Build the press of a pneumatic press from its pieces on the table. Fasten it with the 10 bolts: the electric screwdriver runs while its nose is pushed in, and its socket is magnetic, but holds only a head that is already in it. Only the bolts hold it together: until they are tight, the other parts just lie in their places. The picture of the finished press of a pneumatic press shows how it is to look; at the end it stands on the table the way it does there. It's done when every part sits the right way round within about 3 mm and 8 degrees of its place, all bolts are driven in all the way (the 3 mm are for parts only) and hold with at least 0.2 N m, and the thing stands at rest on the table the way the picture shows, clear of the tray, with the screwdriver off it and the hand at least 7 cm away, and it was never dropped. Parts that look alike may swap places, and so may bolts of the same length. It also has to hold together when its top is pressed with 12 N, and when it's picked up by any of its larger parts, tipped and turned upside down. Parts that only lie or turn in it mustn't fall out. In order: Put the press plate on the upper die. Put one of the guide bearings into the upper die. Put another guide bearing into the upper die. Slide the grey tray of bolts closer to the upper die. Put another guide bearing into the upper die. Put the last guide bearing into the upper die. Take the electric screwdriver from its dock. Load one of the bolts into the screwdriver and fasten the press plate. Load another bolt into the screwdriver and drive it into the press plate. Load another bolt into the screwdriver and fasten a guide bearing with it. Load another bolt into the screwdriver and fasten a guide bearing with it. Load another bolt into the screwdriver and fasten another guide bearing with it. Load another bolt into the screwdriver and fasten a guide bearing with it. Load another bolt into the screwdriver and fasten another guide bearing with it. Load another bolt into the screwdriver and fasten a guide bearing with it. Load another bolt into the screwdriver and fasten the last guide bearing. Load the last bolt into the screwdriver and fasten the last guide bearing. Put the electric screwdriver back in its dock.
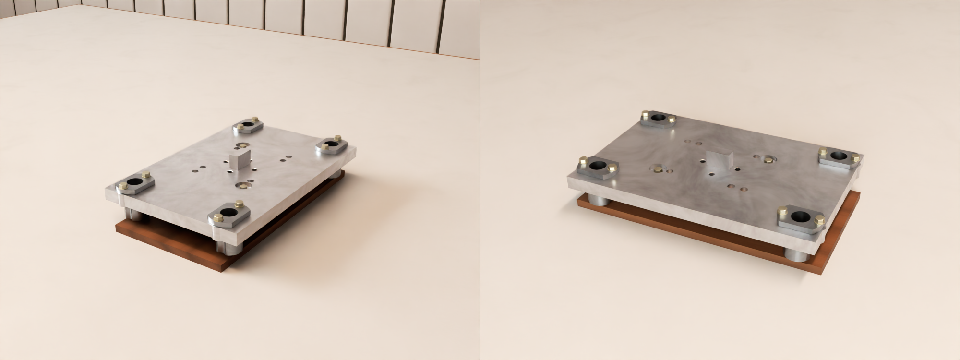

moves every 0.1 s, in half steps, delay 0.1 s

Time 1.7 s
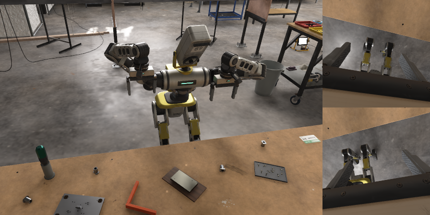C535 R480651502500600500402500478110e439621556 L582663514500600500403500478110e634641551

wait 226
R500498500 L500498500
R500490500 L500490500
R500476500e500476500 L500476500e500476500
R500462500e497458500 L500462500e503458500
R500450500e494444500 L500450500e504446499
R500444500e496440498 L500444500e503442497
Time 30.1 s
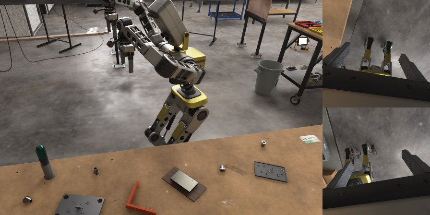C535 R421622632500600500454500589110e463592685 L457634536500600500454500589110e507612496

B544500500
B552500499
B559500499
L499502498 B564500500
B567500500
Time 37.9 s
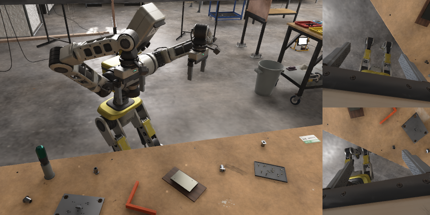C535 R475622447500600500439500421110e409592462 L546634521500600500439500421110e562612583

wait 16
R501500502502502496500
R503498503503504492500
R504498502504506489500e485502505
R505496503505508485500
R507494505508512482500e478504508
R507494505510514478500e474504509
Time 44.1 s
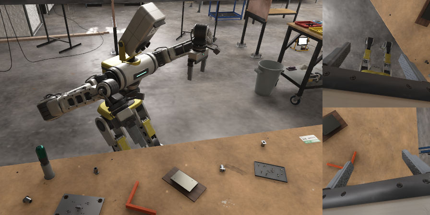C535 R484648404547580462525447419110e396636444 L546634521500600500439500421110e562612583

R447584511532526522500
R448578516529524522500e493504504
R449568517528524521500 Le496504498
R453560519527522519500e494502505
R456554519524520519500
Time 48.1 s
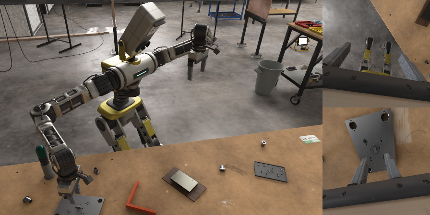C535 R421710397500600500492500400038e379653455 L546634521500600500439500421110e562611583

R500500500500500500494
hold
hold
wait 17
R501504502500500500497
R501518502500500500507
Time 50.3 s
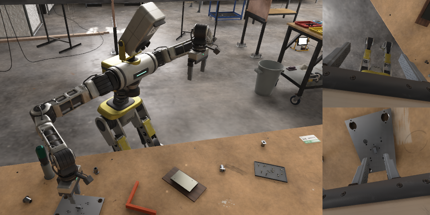C535 R421711397500600500492500400034e379653455 L546634521500600500439500421110e562611583

R500534503501500502494
R498546504
R498550504
R498546501
R500538500e505488493
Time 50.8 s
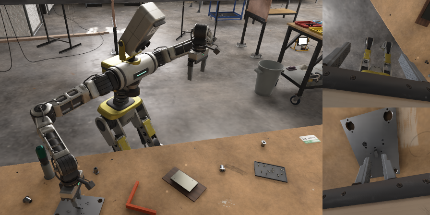C535 R421721397499600500492500400025e380652454 L546634521500600500439500421110e562611583

R500528500
R500522500
R500516500
R500512500
R500506500
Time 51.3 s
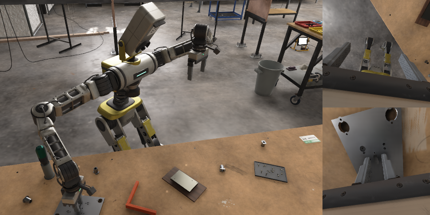C535 R421727397500600500492500400025e381650453 L546634521500600500439500421110e562612583

hold
R500500500500500500475
hold
hold
hold
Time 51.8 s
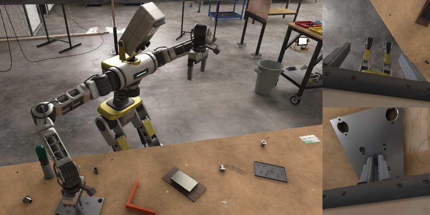C535 R421728397500600500492500400007e381650453 L546634521500600500439500421110e562612583

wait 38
R501488502
R504474502
R514462501499504498500
R526460506499506498500
R550468512500510500500
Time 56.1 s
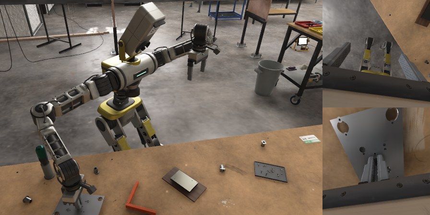C535 R423723398500600500490500401008e381650454 L546634521500600500439500421110e562612583

R575480517502516499500
R592488521502518499500
R599490526500518500500
R599488526500520500500
R600488525500520500500
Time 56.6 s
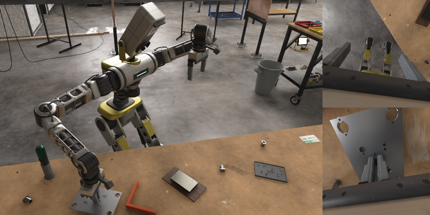C535 R445719403500600500475500403008e392645445 L546634520500600500439500421110e562612583

R599490526500520500500
R601490526502520499500
R600490525502520499500
R600490525499520498500
R599492526499520498500
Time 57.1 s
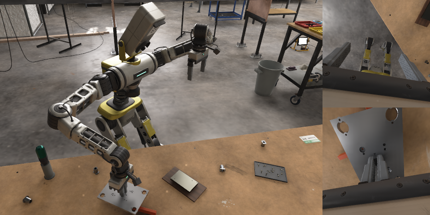C535 R472718410500600501457501410008e411640437 L546634520501600500439500421110e562612583

R600492525500520500500
R596494523500520500500
R589494521500518500500
R574492519499514498500
R558492516499512498500
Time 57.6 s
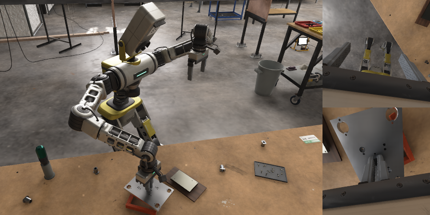C535 R497717416500600501441501419008e433639435 L546634520500600500439500421110e562612583

R543492510500508500500
R531494508502506499500
R522496505
R517496504500504500500
R511496504
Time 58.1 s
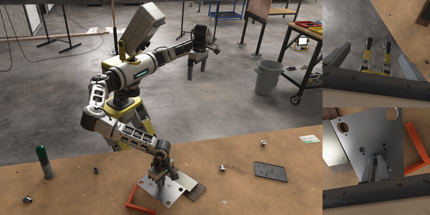C535 R507716418501600501436501423008e440640436 L546634520500600500439500421110e562612583

hold
hold
hold
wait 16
R501496502
R512496508
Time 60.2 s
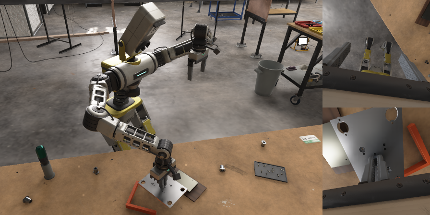C535 R508716419500600501435501424008e441640436 L546634520500600500439500421110e562612583

R527496516
R545496528
R554498533e550498512
R560498536
R560498536
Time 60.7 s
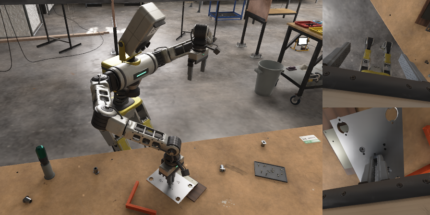C535 R518717425500600501436501424008e449640438 L546634521500600500439500420110e562612583

R558498537
R554498533
R542500525
R527506516e530502514
R516510510
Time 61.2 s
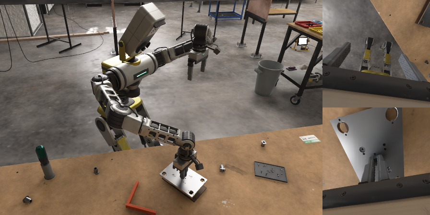C535 R532718433500600501435501424008e464642443 L546634521500600500439500421110e562612583

R508510506
R503510503
R500508500
R500504500
hold
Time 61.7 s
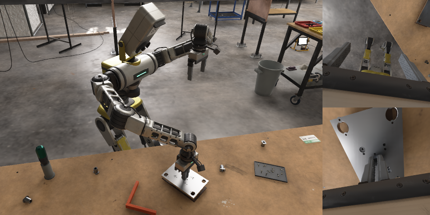C535 R533721434500600501435501424008e465644444 L546634520500600500439500421110e562612583

hold
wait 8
R500496500500502500500
R500500500
R498502501500502500500
R498502501
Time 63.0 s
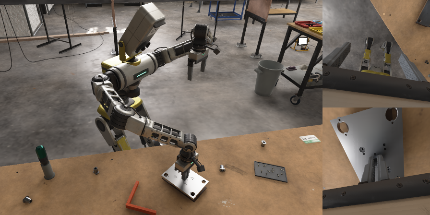C535 R533722434500600501435501424008e465644444 L546634521500600500439500421110e562612583

R500500500
R500500500
R500500500
R500500500
R500500500
R502500499
